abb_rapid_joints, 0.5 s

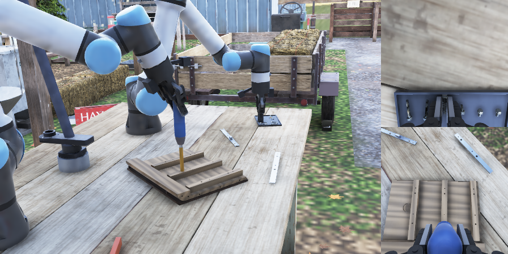R joints 30 -7 124 140 80 -22, 391 -29 230, 26 34 -90, 81 -59 1, 32. L joints -39 17 124 140 90 -22, 515 609 28, 0 0 -100, -29 96 -1, 6. Camera 804 -1100 524, -32 90 -30, 95 32 -5
T_ROB_R: MoveAbsJ [29.8,-7.4,124.3,140.4,80.2,-21.9], vmax, fine, tool0;
T_ROB_R: g_MoveTo 31.7;
T_ROB_L: MoveAbsJ [-38.6,16.9,123.5,140.5,89.8,-22.0], vmax, fine, tool0;
T_ROB_L: g_MoveTo 5.7;

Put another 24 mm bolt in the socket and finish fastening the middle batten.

T_ROB_R: MoveAbsJ [29.9,-7.0,124.7,141.0,80.3,-21.8], vmax, fine, tool0;
T_ROB_R: g_MoveTo 22.1;
T_ROB_L: MoveAbsJ [-38.6,16.9,123.7,140.7,89.8,-22.0], vmax, fine, tool0;
T_ROB_L: g_MoveTo 0.0;
